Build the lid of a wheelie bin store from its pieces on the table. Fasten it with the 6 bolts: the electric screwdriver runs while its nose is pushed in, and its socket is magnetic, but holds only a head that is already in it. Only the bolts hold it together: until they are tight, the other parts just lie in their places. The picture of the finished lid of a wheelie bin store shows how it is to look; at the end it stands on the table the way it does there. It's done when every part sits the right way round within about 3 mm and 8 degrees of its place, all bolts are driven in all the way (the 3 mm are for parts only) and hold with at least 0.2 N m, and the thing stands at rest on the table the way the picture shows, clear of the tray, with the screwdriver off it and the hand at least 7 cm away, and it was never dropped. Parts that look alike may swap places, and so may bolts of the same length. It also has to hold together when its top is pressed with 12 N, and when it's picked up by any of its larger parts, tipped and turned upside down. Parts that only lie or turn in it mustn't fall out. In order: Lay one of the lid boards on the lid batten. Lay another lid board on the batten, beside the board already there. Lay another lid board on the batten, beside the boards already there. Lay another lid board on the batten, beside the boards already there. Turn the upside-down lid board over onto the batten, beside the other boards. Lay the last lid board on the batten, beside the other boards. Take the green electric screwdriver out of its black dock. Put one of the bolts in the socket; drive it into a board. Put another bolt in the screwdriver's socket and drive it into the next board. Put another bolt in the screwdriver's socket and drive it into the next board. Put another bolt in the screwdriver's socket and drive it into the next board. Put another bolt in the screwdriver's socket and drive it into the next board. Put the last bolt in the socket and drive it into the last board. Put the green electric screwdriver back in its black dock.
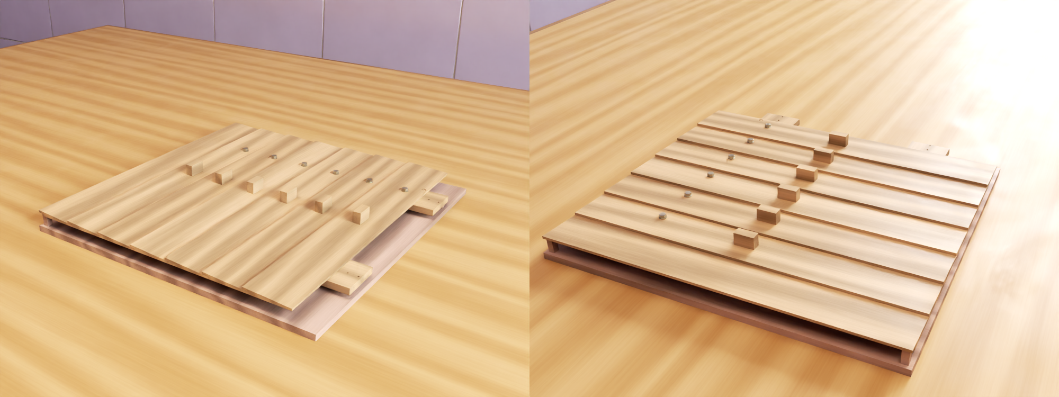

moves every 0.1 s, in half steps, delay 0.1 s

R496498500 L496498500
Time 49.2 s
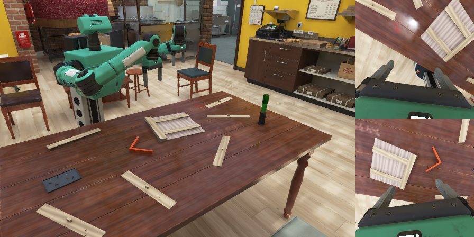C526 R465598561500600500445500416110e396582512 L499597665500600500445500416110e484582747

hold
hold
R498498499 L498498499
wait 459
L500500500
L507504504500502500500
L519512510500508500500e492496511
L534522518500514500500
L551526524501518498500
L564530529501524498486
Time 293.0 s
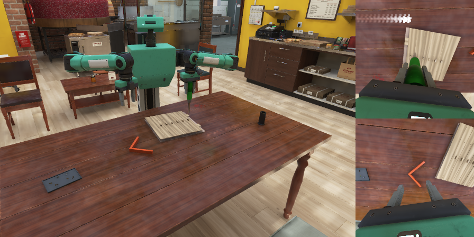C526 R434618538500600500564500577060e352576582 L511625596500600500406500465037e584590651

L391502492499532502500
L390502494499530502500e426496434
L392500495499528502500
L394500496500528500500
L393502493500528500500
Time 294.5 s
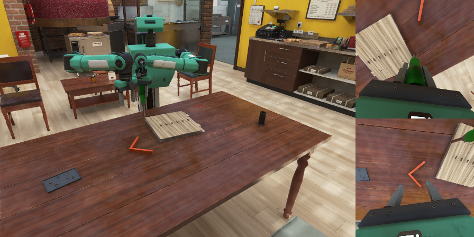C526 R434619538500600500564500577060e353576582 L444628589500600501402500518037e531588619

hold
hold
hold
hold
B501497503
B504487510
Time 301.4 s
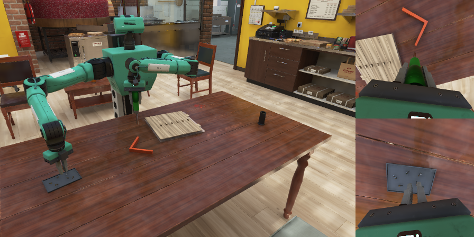C526 R370675465500600500552500585012e316599540 L440628560500600501400500492037e517587611

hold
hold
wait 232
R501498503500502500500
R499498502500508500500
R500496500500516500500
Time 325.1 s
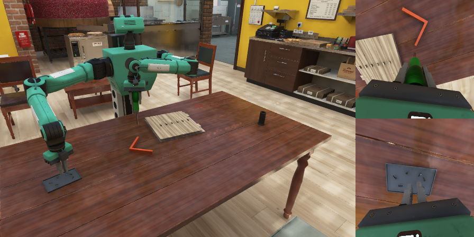C526 R370675465500600500553500585012e316599540 L440628560500600501400500492037e517587611

R499494497499532502500
R498494495499550502500e514494491
R497492492500566500500
R498490490500576500500
R497492492500580500500
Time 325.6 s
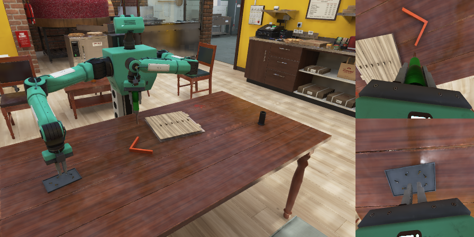C526 R369674463500600500583500556012e318598539 L440628560500600500400500492037e517587611

R498492490498582499500
R497490492498582499500
R499490493500582500500
R499490493500582500500e516496490
R497492492500582500500 Le496506498
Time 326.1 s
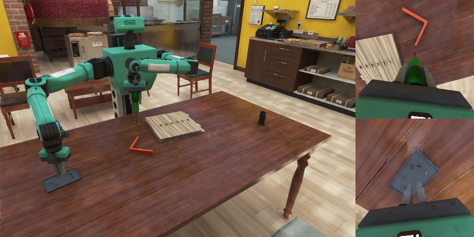C526 R369673460500600500599500486012e320598538 L440628560500600500400500492037e517587611

R497494492499580502500e517498489
R497498489501576503500
R498498487500562500500
R496508491500546500500
R497510494500528500500
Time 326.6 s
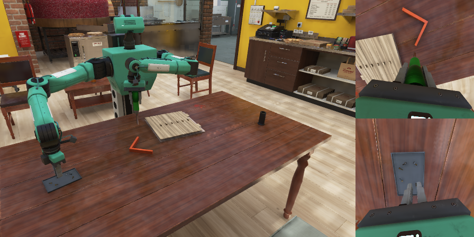C526 R368673457500600501570500429012e323599536 L440628560500600500400500492037e517588611

R499508497
hold
R501498503
hold
hold
hold
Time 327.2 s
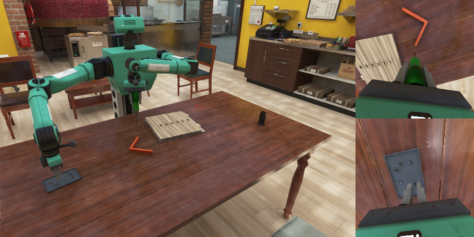C526 R368675456500600501564501423012e324599536 L440628560500600501400500492037e517588611

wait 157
R501496503500502500503
R499502502
R499508502498500499496
R497516501
R496524503
R499526502499500502500
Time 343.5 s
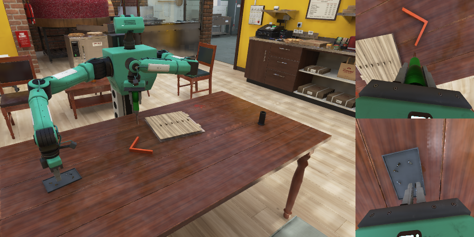C526 R367678456500600500564500423009e324601536 L440628560500600500400500492037e517588611

R499522502
R501516503
R501510503
R502504501
R501502503
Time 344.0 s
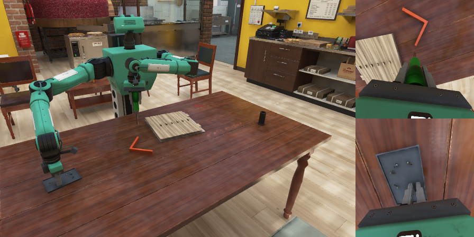C526 R367683455500600500564500423009e325602535 L440628560500600500400500492037e517588611

hold
hold
R501504503500498500492
hold
hold
hold
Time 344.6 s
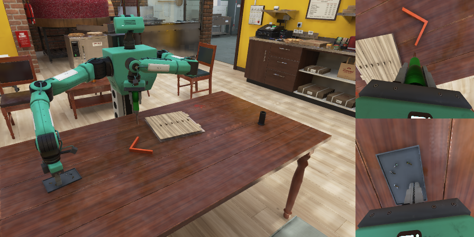C526 R367683455500600500565500424002e325602535 L440628560500600500400500492037e516588611

hold
hold
hold
hold
hold
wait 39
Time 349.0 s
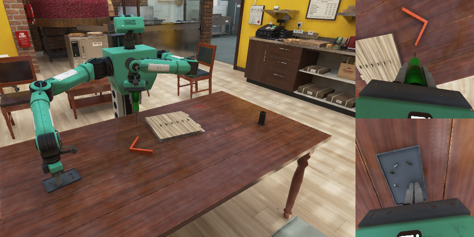C526 R367683455500600500565500424002e325602535 L440628560500600500400500492037e516588611

hold
hold
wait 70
R501500503 L500498500496500503500
R501496503 L498502495494500508500
R503486506 L496508486484500517500
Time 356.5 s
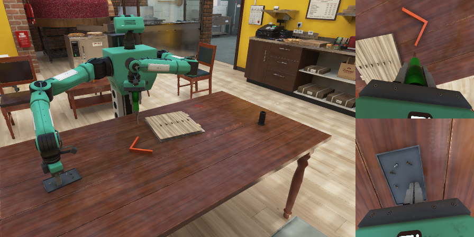C526 R367683455500600500565500424002e325602535 L440628559499600499400499492037e518589611

R509474514 L492516476471500530500
R516466526498492499500 L491520470461500540500
R526466541500478500500 L491522466455500547500
R535474554500462500500 L492516469459500544500
R543482561500444500500 L493514474466500534500
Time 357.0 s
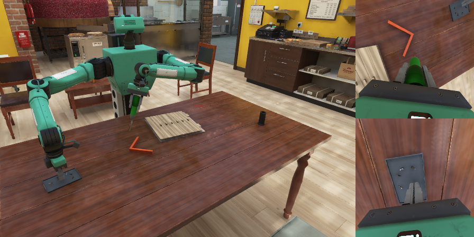C526 R371677461500600500572500431002e320599538 L438634551469590469406467497037e531607620

R543488563500432500500 L494508481476500524500
R543492563502424501500 L497504489486500513500
R541494560502420501500e494494503 L498500495494500508500
R538496556501420498500 Le504500502
R536496553501420498500
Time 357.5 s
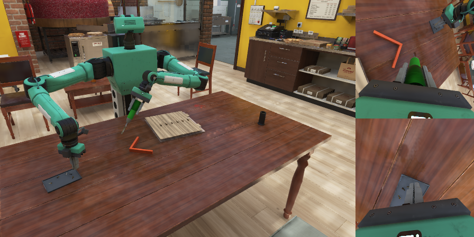C526 R382675477500600499599500489002e316598540 L437636547456579457412453503037e534614624

R534498552501420498500
R534498552503422495500
R536498553506422489500
R538498552509422482500
R538498552514424473500e496502503
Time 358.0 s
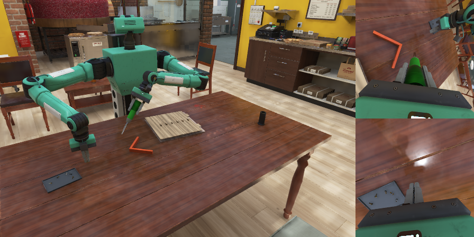C526 R390675490505600503582494557002e314599542 L437636547456579457412453503037e534614624

R538498552516428465500
R538496552515430458500
R538494552513432453500
R537492551511432449500
R537494554507434447500
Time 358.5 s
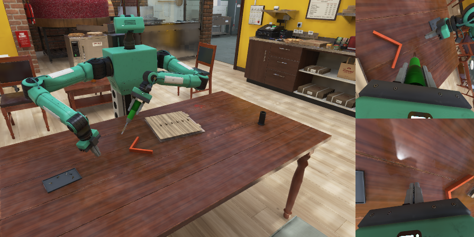C526 R400675503529592527525466591002e311602543 L437636547456579457412453503037e534614624

R541494555503438443500
R542494558498440440500
R544492559495444436500
R544492559494450438500
R540492557492458442500e508522497
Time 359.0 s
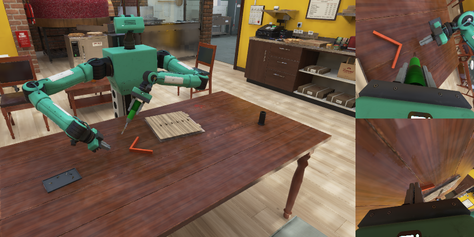C526 R411673518551570550457471585002e311608544 L437636547456579457412453503037e534614624

R535492554491466448500
R529490547493474458500
R523492537495482470500
R517494523497488480500
R509496514498494490500
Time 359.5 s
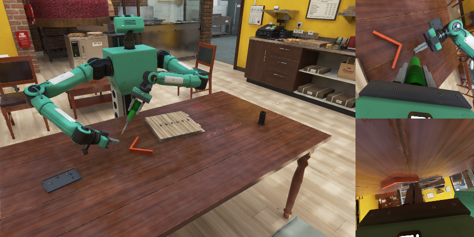C526 R418672529561551561431497572002e312612544 L437636547456579457412453503037e534613624

hold
R500496504498500499500
R501498503
hold
hold
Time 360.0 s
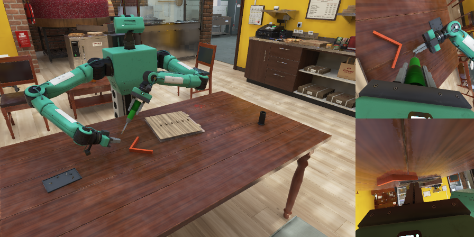C526 R419672530561550561429500571002e312612544 L437636547456579457412453503037e534613624

hold
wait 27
L498506504
L494520503
L491524500
L491518495
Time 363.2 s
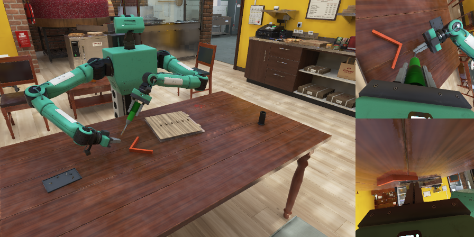C526 R419672530561550561429500571002e312612544 L436640547456579457412453503037e533616624

L493512496
L496508500
L497502501
L496500500
R501494503 L496498498
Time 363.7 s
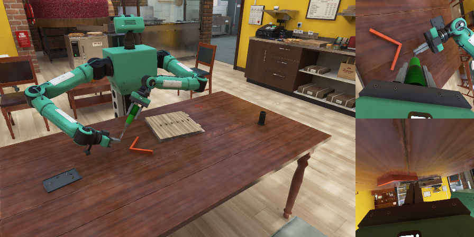C526 R419672530561550561429500571002e312612544 L434642545456579457412453503037e532617623

L496498498498500499500
R501494503498500504500 L498498499496504498500
R501494503494500508500 L498498499494508495500
R503492504485500515500 L500498500489518490500
R500492504478498520500 L499498502483528484500
